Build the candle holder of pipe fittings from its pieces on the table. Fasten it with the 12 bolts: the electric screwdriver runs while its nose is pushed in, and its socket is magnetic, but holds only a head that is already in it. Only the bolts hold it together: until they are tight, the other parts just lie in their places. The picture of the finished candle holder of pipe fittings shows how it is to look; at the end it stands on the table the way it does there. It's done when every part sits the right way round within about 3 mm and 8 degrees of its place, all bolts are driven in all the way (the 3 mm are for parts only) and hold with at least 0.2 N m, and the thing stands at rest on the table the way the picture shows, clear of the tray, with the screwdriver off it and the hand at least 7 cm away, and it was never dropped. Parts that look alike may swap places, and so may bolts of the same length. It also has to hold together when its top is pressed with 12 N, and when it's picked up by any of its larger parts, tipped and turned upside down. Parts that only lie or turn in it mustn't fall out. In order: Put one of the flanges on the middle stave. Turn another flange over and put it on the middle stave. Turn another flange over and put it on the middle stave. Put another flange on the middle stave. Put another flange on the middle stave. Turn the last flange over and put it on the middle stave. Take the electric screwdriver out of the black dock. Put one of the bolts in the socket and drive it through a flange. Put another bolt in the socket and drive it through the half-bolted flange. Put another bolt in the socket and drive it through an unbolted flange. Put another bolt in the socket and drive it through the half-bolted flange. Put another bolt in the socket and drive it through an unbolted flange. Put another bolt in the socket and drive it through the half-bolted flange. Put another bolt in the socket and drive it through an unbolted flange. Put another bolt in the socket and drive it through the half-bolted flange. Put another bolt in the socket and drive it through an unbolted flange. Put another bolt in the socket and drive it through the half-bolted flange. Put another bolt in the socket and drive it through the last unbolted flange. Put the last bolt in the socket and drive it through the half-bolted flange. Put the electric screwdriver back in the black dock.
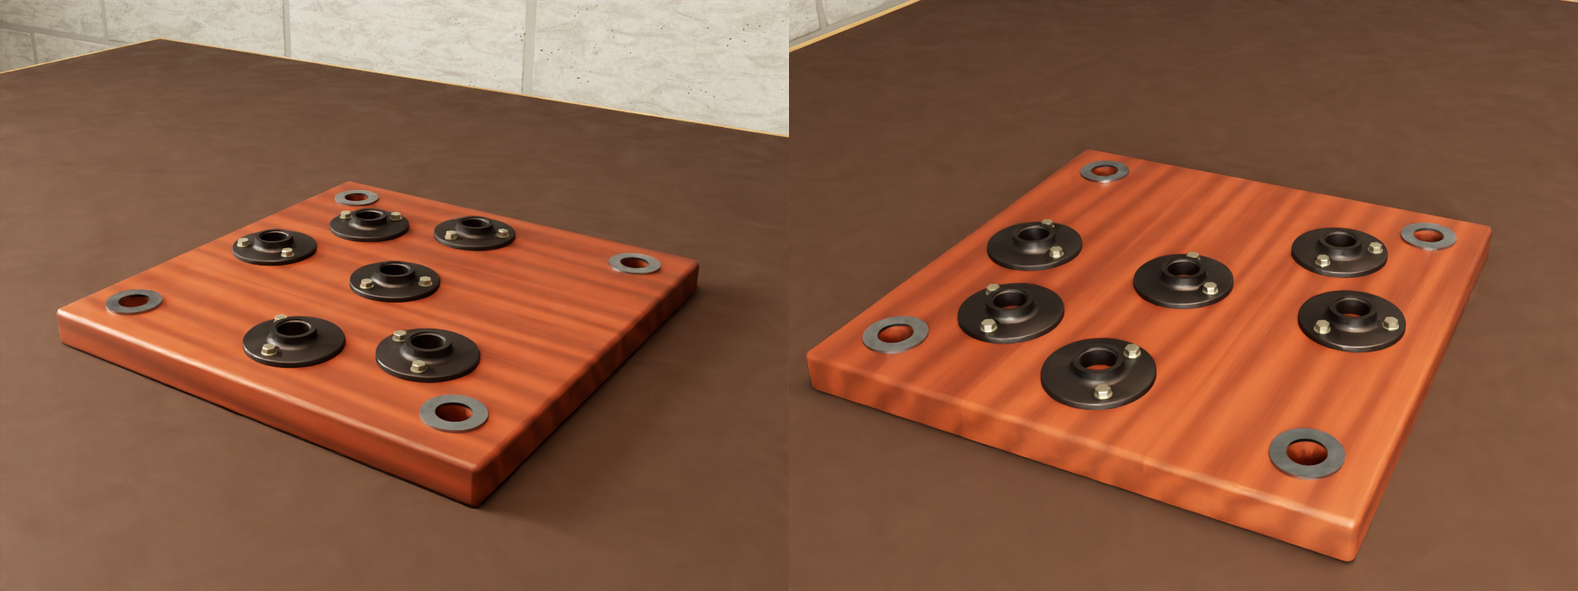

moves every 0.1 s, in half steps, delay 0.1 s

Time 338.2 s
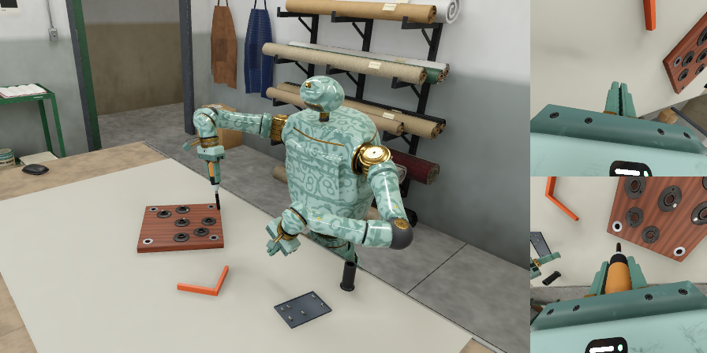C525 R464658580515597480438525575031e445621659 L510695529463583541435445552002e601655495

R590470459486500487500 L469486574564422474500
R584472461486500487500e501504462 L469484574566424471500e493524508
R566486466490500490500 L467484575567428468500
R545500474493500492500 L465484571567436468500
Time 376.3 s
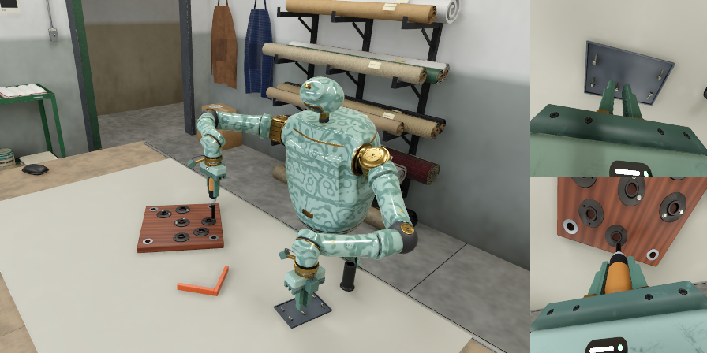C525 R455682600498600499436499577031e445627671 L536710478500600502588499547014e605658495

hold
R501508502
hold
hold
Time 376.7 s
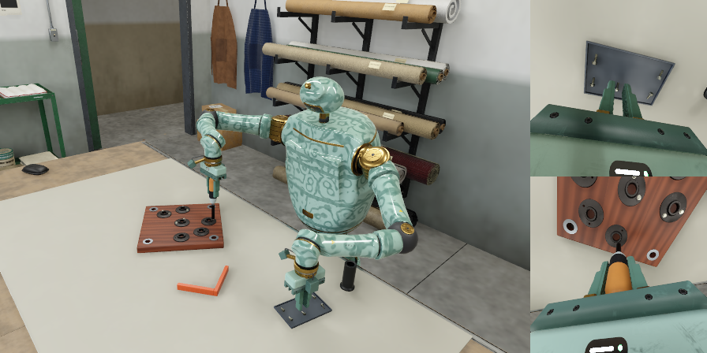C525 R455683600498600499436499577031e445627671 L536711478501600502588499547014e605658495

R501508502
hold
R501508502
hold
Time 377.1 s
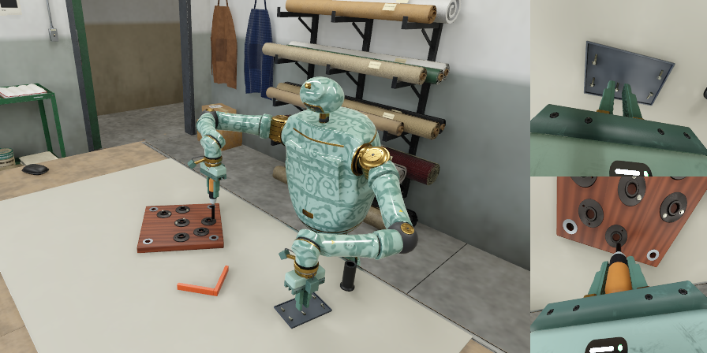C525 R455683600498600499436499577031e445627671 L535711478501600502588499547014e605658495

R501508502
R501510502
hold
hold
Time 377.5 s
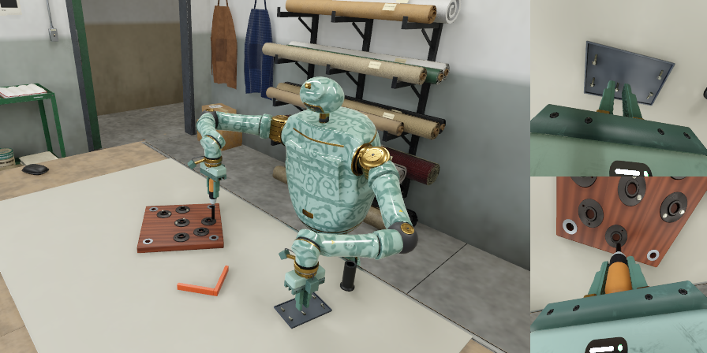C525 R455683600497600499436499577031e445627671 L536710478501600502588499547014e605658495

hold
L500500500
R501508502 L500504500
L500508500
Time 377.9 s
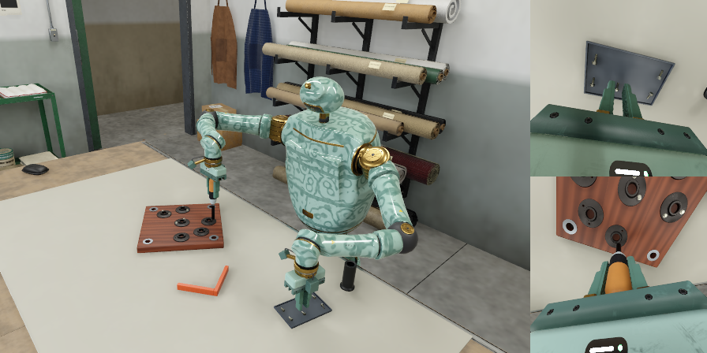C525 R455683600497600499435499576031e445627671 L536711478501600502588499547014e605658495

L500510500500502500500
R501510502 L500508500
L500508500
L500508500
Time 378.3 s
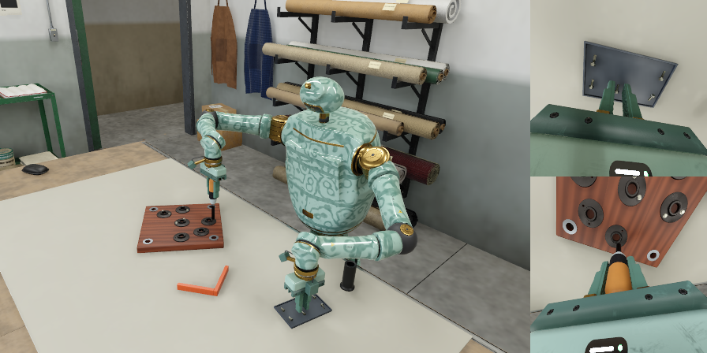C525 R455683600497600499436499577031e445627671 L536713478501600502589498546014e605659496

L500506500
L499506498
R501508502 L499506498
L499506498
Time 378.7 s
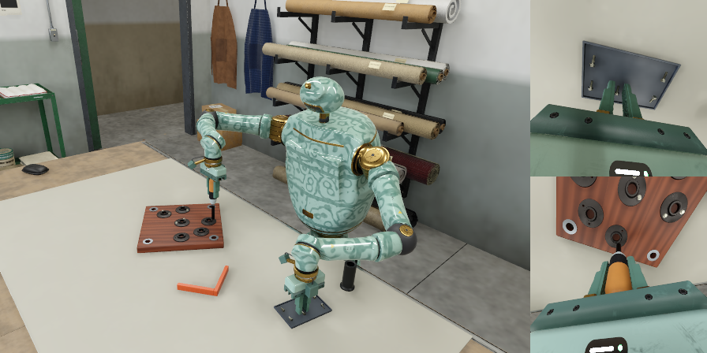C525 R455683600497600499436499577031e445627671 L535715477501600502589498546014e604660496

L500508500
R501510502 L500506500
L500500500
hold
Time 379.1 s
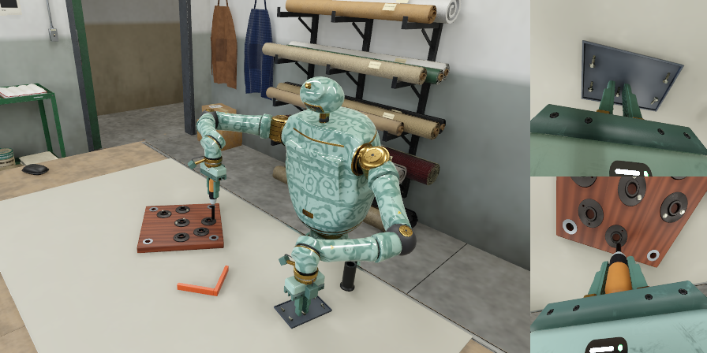C525 R455683600497600499436499577031e445627671 L535715477500600502589499546014e604661496

hold
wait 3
L500500500500500500485
hold
hold
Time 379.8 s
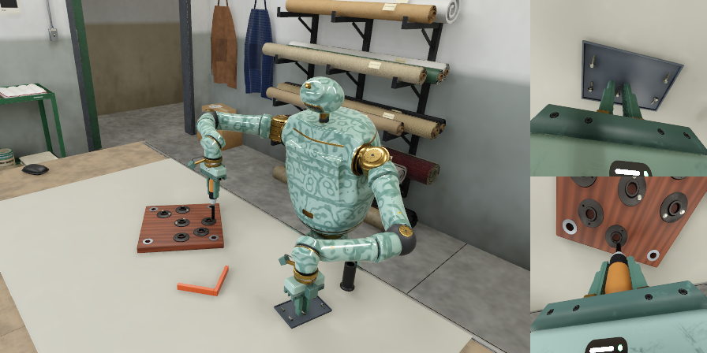C525 R455683600497600499436499577031e445627671 L535715477500600502589499546012e604661496

hold
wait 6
L498498501
L498488501
L499476503
